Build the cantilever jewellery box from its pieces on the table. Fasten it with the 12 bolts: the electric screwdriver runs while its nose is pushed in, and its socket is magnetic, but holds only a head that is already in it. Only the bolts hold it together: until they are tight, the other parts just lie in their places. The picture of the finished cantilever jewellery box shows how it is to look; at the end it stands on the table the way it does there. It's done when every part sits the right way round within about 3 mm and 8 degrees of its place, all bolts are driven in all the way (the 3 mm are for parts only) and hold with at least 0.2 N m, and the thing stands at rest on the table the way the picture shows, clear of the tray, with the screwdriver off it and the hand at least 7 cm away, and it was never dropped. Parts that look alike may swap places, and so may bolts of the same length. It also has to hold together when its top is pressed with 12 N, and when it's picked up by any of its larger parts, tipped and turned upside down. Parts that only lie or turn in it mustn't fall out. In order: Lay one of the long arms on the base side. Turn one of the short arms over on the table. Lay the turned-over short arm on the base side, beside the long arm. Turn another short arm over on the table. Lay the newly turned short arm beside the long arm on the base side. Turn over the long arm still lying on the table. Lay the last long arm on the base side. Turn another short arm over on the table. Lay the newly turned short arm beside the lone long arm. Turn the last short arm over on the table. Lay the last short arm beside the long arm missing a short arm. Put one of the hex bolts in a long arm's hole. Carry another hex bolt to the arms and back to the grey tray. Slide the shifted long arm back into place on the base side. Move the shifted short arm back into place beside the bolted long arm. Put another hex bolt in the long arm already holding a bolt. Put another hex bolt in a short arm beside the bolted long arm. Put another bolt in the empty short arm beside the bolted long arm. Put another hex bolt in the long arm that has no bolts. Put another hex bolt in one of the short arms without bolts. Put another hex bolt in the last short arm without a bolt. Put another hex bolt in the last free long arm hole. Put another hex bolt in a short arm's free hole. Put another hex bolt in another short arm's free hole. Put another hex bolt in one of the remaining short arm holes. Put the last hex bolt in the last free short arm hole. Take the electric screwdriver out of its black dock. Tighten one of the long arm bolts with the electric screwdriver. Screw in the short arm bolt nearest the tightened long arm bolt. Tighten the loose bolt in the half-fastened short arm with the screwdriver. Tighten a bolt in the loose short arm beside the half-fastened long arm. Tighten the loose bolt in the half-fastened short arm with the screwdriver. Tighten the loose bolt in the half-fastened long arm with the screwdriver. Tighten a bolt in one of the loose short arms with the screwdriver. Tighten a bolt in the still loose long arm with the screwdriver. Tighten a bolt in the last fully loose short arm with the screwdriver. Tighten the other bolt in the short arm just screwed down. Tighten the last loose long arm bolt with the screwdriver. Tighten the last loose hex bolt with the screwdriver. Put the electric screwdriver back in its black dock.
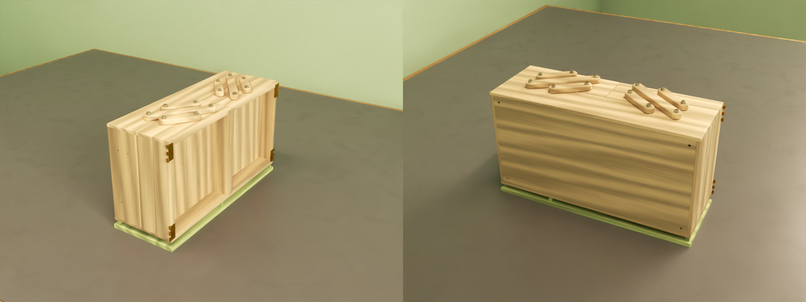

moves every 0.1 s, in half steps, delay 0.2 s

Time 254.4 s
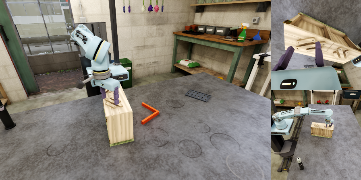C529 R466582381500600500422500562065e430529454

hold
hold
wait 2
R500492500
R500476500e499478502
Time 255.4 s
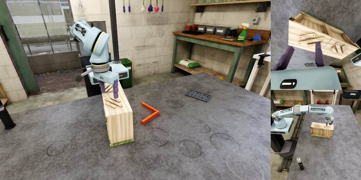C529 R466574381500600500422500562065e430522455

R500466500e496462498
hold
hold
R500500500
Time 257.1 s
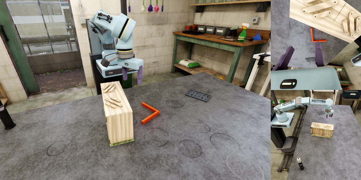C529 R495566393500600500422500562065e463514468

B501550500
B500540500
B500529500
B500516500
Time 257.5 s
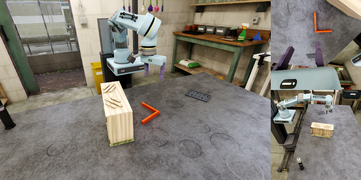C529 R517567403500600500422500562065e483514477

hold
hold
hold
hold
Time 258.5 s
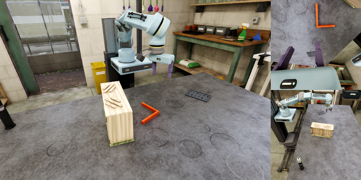C529 R522567405500600500422500562065e486514478

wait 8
R506504505499500502460
R517510515495500504460
R532522530490502506460
R547534544486502511460
R558542554484502514474
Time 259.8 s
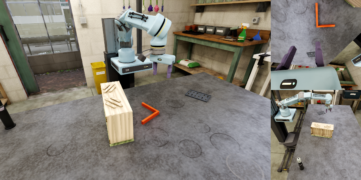C529 R526569408497600496422500563036e486511480

R565546558481502515500
R565546558481504515500e537480515
R566546559481504515500
R566544559480502517500
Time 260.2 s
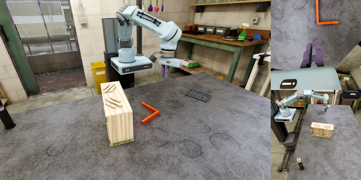C529 R537578419487598485423500564010e491505484

R566546559480502517500
R565548558481502515500e573508515
R562548559483504516500
R564546564482504518500
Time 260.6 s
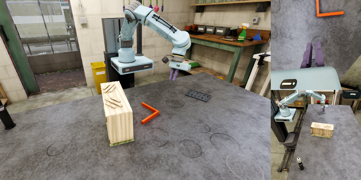C529 R552588432475593471424500565010e506504487

R567542562480502517500e589524523
R566542561480502517500
R566546561482504518500
R568546564482502518500
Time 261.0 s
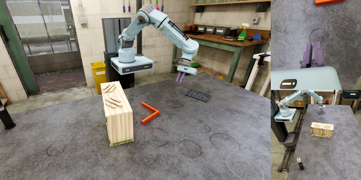C529 R567599447462583458426500567010e525509493

R566544563482502518500
R565544562482502518500e593560547
R567546562482502518500
R563542557483504516500
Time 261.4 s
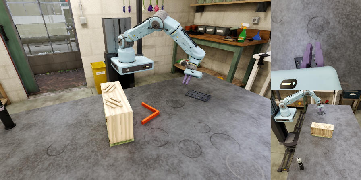C529 R580607459452572450428500569010e546520502

R561538556484504514500
R551534546486502513500
R534526531491500509500
R517518515495500504500
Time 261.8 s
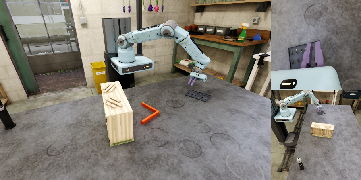C529 R594616471443559443429500571010e563535516

R506514505
R502510501
hold
hold
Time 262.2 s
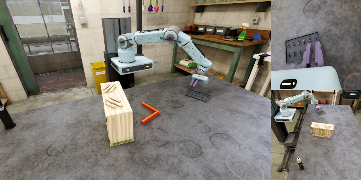C529 R597620474441556441429500571010e566540518

hold
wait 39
R494508495503496504500
R487518486507490508500
R481526481510486512500
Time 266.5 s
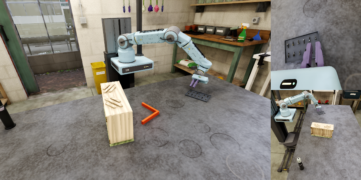C529 R597621474441556441429500571010e566540518

R480530478510484512500e489514478
R483528480507488508500
R484524483506492505500
R489514490503496504500
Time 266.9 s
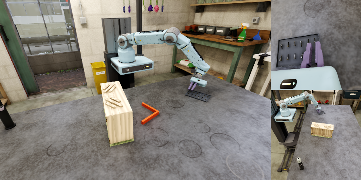C529 R593626470443555439423490563010e564543514

R494506495
R499504497
R500504500
hold
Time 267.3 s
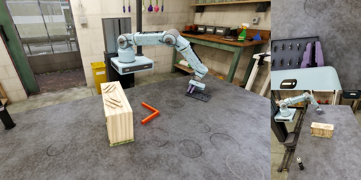C529 R591629468443555438422487561010e563544513

hold
R500502500500500500495
R500502500500500500495
hold
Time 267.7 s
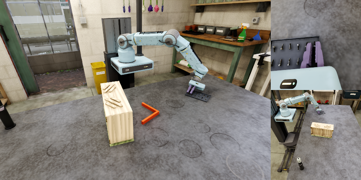C529 R591629468443555438422487561006e563544513

hold
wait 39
R500498500
R496486500
R491468495503500499500
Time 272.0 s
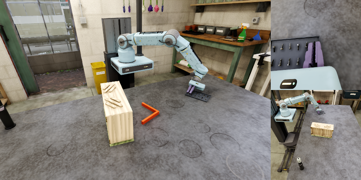C529 R591629468443555438422487561006e563544513

R474448485505504494500
R454436476509508491500
R440430472513510489500e433414452
R438432473514510487500
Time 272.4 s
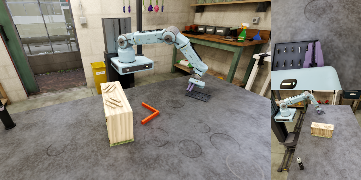C529 R585619465444559442423487562006e558532509

R435434469512510486500
R434434471512510486500
R430432471514510487500
R428434470514510487500e409434476
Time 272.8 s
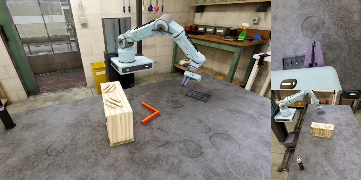C529 R571605459447570452426489566006e541514501

R429438468513510484500
R429444468513512484500
R430446466514512485500
R427446463515510483500
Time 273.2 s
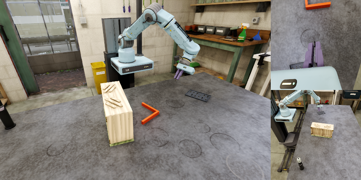C529 R556591452452580463430491571006e521501496

R423450463514510482500e406464490
R418456462512512481500
R418468462513512480500
R420476463515512480500
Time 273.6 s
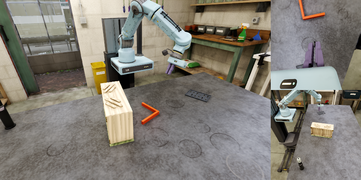C529 R539580444461589475435492575006e501492495

R430486466513510484500
R439496469510508485500
R440502472508510484500e437510488
R428504465509510482500
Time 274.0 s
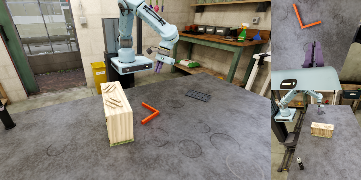C529 R526577438470594485439493579006e486491494

R420506463512510481500
R416504462511512479500
R414502458512512477500
R411502454512512477500
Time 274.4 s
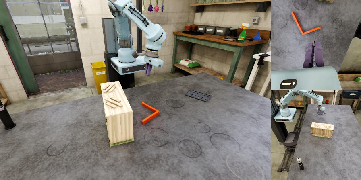C529 R508578429484599495446495584006e471494491

R414504453510512476500e427544485
R414504453510512476500
R410504456510510476500
R411504459510510476500
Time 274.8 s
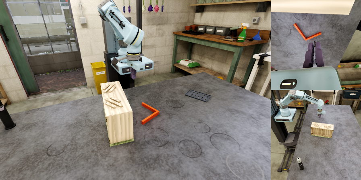C529 R491578420500600503452497588006e456503488

R410506456508512475500
R415506454507510477500
R425506462507508481500
R440506472506508485500
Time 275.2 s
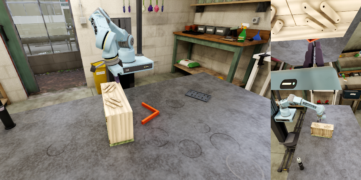C529 R469579409521597510459499591006e447516484

R461512480504506488500
R479518489501502494500
R491518495
R498510499500500500500
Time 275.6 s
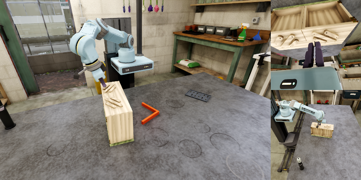C529 R460582405530595512463500593006e446526480

R500506500
hold
hold
hold
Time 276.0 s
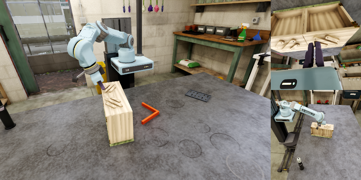C529 R459583405530595512463500593006e446527480

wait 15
R501504503
R503508504
R501508503
hold
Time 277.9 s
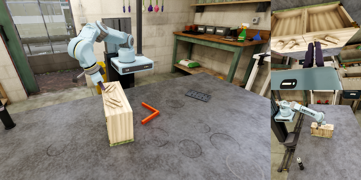C529 R460584405530595512463500593006e445527480

R499504502
R500504500
hold
R500502500
